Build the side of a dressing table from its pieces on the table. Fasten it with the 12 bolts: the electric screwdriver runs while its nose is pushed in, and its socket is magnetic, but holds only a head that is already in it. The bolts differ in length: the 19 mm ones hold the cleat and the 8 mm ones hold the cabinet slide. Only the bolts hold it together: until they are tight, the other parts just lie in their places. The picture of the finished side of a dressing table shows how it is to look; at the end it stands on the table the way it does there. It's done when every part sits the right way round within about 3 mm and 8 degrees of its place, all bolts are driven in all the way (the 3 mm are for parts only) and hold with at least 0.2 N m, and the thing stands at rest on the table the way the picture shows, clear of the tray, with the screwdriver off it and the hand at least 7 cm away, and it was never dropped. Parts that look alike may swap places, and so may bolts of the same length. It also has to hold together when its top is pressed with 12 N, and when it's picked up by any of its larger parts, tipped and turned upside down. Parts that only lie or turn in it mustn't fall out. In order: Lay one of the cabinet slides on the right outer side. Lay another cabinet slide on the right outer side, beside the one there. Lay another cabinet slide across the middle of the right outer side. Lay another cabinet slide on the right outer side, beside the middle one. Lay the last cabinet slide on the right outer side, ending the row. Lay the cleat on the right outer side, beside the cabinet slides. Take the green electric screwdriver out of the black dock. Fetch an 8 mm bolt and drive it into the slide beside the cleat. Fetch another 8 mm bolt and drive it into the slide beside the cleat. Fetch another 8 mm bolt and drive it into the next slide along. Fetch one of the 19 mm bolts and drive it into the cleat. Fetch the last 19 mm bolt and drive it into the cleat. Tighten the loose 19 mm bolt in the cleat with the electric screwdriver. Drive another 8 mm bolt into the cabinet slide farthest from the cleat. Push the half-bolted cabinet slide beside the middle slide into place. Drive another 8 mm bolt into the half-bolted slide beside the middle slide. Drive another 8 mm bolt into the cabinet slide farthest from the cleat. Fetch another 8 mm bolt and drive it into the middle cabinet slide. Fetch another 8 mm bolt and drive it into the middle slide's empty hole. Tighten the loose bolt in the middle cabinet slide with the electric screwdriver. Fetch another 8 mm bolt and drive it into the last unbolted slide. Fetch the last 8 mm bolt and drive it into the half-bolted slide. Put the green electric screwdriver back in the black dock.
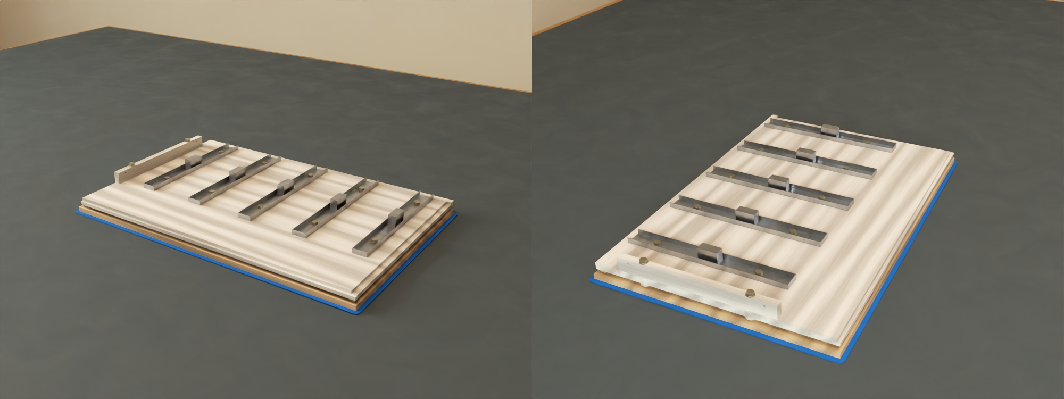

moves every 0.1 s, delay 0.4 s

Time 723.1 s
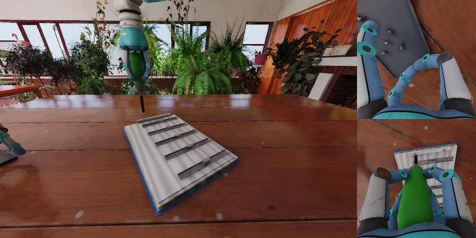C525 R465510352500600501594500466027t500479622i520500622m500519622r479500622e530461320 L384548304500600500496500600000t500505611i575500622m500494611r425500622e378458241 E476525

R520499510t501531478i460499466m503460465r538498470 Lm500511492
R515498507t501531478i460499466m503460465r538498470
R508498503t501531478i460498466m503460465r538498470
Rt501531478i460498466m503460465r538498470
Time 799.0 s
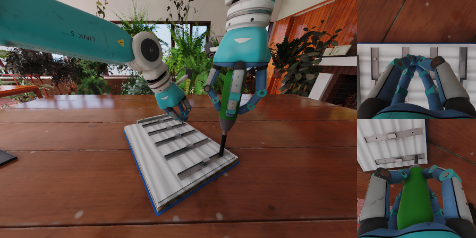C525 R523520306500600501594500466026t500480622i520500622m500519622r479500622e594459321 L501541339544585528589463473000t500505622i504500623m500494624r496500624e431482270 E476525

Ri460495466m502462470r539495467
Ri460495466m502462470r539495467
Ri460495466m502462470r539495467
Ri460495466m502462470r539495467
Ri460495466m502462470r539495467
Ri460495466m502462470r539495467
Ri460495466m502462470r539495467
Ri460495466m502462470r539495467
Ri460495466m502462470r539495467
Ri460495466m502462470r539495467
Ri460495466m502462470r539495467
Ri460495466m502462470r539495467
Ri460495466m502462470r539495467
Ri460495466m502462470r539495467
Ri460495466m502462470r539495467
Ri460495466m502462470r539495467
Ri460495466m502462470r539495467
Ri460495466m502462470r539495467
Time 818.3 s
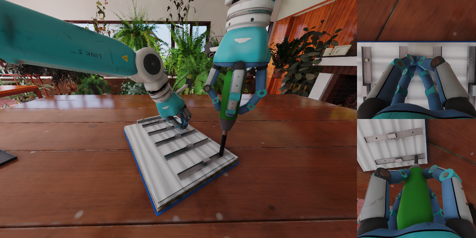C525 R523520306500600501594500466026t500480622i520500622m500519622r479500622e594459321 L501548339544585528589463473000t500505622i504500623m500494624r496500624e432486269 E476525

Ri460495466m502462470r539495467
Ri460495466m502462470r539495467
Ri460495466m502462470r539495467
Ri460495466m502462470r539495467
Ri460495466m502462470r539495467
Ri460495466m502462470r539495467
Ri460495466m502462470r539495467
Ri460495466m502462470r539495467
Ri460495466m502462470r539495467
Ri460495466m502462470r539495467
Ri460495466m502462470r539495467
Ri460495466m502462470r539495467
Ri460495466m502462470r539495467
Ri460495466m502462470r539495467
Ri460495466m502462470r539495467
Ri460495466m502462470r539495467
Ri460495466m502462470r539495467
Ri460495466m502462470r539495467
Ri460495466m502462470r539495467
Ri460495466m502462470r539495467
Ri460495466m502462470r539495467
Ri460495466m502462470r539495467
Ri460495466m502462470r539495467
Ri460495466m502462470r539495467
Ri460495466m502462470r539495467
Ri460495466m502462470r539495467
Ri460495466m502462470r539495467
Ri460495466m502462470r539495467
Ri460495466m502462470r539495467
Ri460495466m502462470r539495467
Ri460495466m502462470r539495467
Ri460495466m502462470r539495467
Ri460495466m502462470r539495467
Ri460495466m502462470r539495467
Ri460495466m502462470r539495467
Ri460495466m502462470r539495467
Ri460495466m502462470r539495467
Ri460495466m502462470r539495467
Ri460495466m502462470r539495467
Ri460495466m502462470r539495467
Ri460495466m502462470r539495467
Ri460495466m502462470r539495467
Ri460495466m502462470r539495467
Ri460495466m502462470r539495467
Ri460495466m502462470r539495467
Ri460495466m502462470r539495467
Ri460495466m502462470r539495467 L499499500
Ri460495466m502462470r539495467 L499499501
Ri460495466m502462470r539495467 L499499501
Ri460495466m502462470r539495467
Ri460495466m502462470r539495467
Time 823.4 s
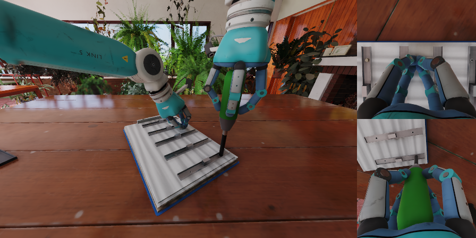C525 R523520306500600501594500466026t500480622i520500622m500519622r479500622e594459321 L501548339544585528589463473000t500505622i504500623m500494624r496500624e433486269 E476525

Ri460495466m502462470r539495467
Ri460495466m502462470r539495467
Ri460495466m502462470r539495467
Ri460495466m502462470r539495467
Ri460495466m502462470r539495467
Ri460495466m502462470r539495467
Ri460495466m502462470r539495467
Ri460495466m502462470r539495467
Ri460495466m502462470r539495467
Ri460495466m502462470r539495467
Ri460495466m502462470r539495467 L500498500
Ri460495466m502462470r539495467
Ri460495466m502462470r539495467 L500498500
Ri460495466m502462470r539495467
Ri460495466m502462470r539495467
Ri460495466m502462470r539495467
Ri460495466m502462470r539495467
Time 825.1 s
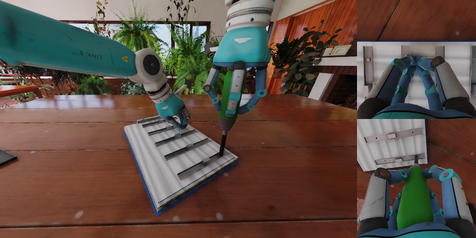C525 R523520306500600501594500466026t500480622i520500622m500519622r479500622e594459321 L500548340544585528589463473000t500505622i504500623m500494624r496500624e433487269 E476525

Ri460495466m502462470r539495467
Ri460495466m502462470r539495467
Ri460495466m502462470r539495467
Ri460495466m502462470r539495467
Ri460495466m502462470r539495467
Ri460495466m502462470r539495467
Ri460495466m502462470r539495467 L500498500
Ri460495466m502462470r539495467 L500499501
Ri460495466m502462470r539495467
Ri460495466m502462470r539495467
Ri460495466m502462470r539495467
Ri460495466m502462470r539495467
Ri460495466m502462470r539495467
Ri460495466m502462470r539495467
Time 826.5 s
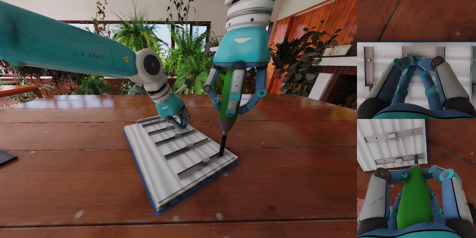C525 R523520306500600501594500466026t500480622i520500622m500519622r479500622e594459321 L501548340544585528589463473000t500505622i504500623m500495624r496500624e433487269 E476525

Ri460495466m502462470r539495467
Ri460495466m502462470r539495467
Ri460495466m502462470r539495467
Ri460495466m502462470r539495467
Ri460495466m502462470r539495467
Ri460495466m502462470r539495467
Ri460495466m502462470r539495467 L499498500
Ri460495466m502462470r539495467 L499498501
Ri460495466m502462470r539495467
Ri460495466m502462470r539495467
Ri460495466m502462470r539495467
Ri460495466m502462470r539495467
Ri460495466m502462470r539495467
Ri460495466m502462470r539495467
Ri460495466m502462470r539495467
Ri460495466m502462470r539495467
Ri460495466m502462470r539495467
Ri460495466m502462470r539495467
Ri460495466m502462470r539495467
Ri460495466m502462470r539495467
Ri460495466m502462470r539495467 L499498502
Ri460495466m502462470r539495467 L498498503
Ri460495466m502462470r539495467
Ri460495467m502462471r539495468
Ri460495467m502462471r539495468
Ri460495466m502462470r539495467
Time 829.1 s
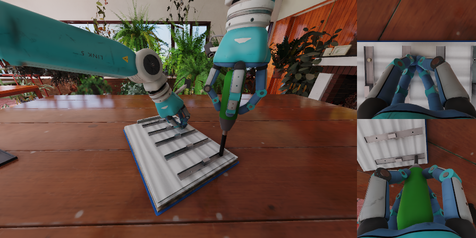C525 R523520306500600501594500466026t500480622i520500622m500519622r479500622e594459321 L500548340544585528589463473000t500505622i504500623m500495624r496500624e433487269 E476525

Ri460495466m502462470r539495467
Ri460495466m502462470r539495467
Ri460495466m502462470r539495467
Ri460495467m502462471r539495468
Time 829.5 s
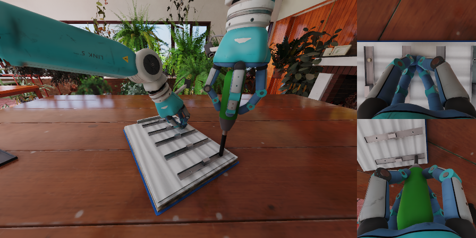C525 R523520306500600501594500466026t500480622i520500622m500519622r479500622e594459321 L500548340544585528589463473000t500505622i504500623m500495624r496500624e434487269 E476525

Ri460495467m502462471r539495468
Ri460495466m502462470r539495467
Ri460495466m502462470r539495467
Ri460495466m502462470r539495467 L498498503
Ri460495467m502462471r539495468 L497498504
Ri460495467m502462471r539495468
Ri460495466m502462470r539495467
Ri460495466m502462470r539495467
Ri460495466m502462470r539495467
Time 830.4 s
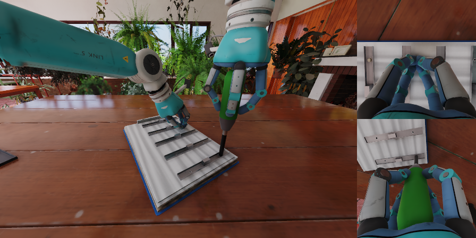C525 R523520306500600501594500466026t500480622i520500622m500519622r479500622e594459321 L500548340544585528589463473000t500505622i504500623m500495624r496500624e434487269 E476525

Ri460495467m502462471r539495468
Ri460495467m502462471r539495468
Ri460495466m502462470r539495467
Ri460495466m502462470r539495467
Ri460495466m502462470r539495467
Ri460495467m502462471r539495468
Ri460495467m502462471r539495468
Ri460495466m502462470r539495467
Ri460495466m502462470r539495467 L497499505
Ri460495466m502462470r539495467 L496499506
Ri460495467m502462470r539495468 L496499507
Rt501531480i460495467m502462470r539495468 L496499508
Ri460495466m502462470r539495467
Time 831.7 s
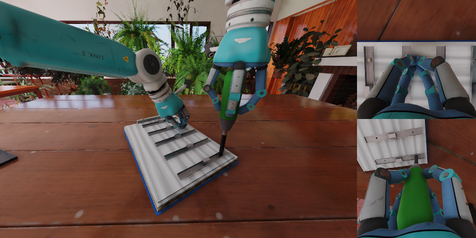C525 R523520306500600501594500466026t500480622i520500622m500519622r479500622e594459321 L500548340545585527589462473000t500505622i504500624m500495624r496500624e434487269 E476525

Ri460495466m502462470r539495467
Ri460495466m502462470r539495467
Ri460495466m502462470r539495467
Ri460495466m502462470r539495467 L498499502
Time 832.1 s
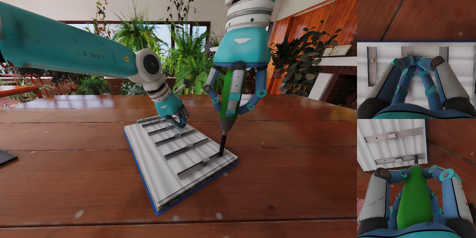C525 R523520306500600501594500466026t500480622i520500622m500519622r479500622e594459321 L500548341545585528589462473000t500505622i504500624m500495624r496500624e435487269 E476525

Ri460495466m502462470r539495467
Ri460495466m502462470r539495467
Ri460495466m502462470r539495467
Ri460495466m502462470r539495467
Ri460495466m502462470r539495467
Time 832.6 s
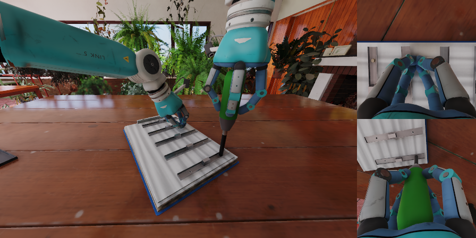C525 R523520306500600501594500466026t500480622i520500622m500519622r479500622e594459321 L500548342545585528589463473000t500505622i504500624m500495624r496500624e435487269 E476525

Ri460495466m502462470r539495467
Ri460495466m502462470r539495467
Ri460495466m502462470r539495467
Ri460495466m502462470r539495467
Ri460495466m502462470r539495467
Ri460495467m502462470r539495468
Ri460495467m502462470r539495468
Ri460495466m502462470r539495467
Ri460495466m502462470r539495467
Ri460495466m503462470r539495467
Ri460495467m503462470r539495468
Ri460495467m503462470r539495468
Ri460495466m503462470r539495467
Ri460495466m503462470r539495468
Ri460495466m503462470r539495467
Ri460495467m503462470r539495468
Rt501531479i460495467m503462470r539495468
Ri460495466m503462470r539495468
Ri460495466m503462470r539495468
Ri460495466m503462470r539495467
Ri460495467m503462471r539495468
Ri460495467m503462471r539495468
Ri460495466m503462470r539495467
Ri460495466m503462470r539495468
Ri460495466m503462470r539495467
Ri460495467m503462470r539495468
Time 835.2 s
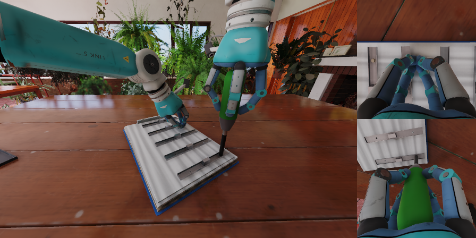C525 R523520306500600501594500466026t500480622i520500622m500519622r479500622e594459321 L500548341545585528589463473000t500505622i504500624m500495624r496500624e435487269 E476525

Ri460495467m503462470r539495468
Ri460495466m503462470r539495467
Ri460495466m503462470r539495468
Ri460495467m503462471r539495468
Ri460495467m503462470r539495468
Ri460495466m503462470r539495467
Ri460495466m503462470r539495468
Ri460495467m503462470r539495468
Ri460495467m503462470r539495468
Ri460495466m503462470r539495467
Ri460495466m503462470r539495468
Ri460495467m503462470r539495468
Ri460495467m503462470r539495468
Ri460495466m503462470r539495467
Ri460495466m503462470r539495468 L499498501
Ri460495467m503462470r539495468 L500496500
Ri460495467m503462470r539495468 L500490500
Ri460495466m503462470r539495468 L500485499
Ri460495466m503462470r539495468 L501485498
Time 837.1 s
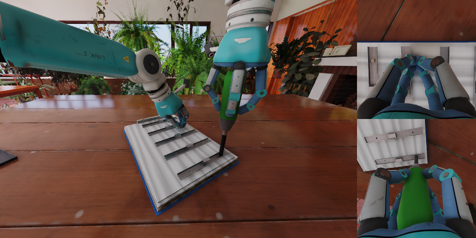C525 R523520306500600501594500466026t500480622i520500622m500519622r479500622e594459321 L500548341545585528589463473000t500505622i504500624m500495624r496500624e435487269 E476525

Ri460495467m503462471r539495468 L501488500
Ri460495467m503462471r539495468 L500492500
Ri460495467m503462471r539495468
Ri460495466m503462470r539495468
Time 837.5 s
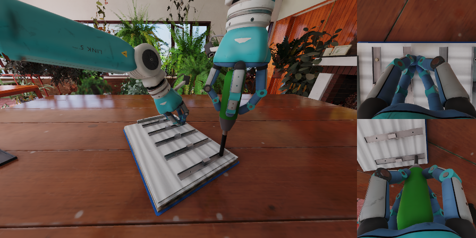C525 R523520306500600501594500466026t500480622i520500622m500519622r479500622e594459321 L499545341544585528589463473000t500505622i504500623m500495624r496500624e433485269 E476525

Ri460495466m503462470r539495468
Ri460495467m503462471r539495468
Ri460495467m503462471r539495468
Ri460495467m503462471r539495468
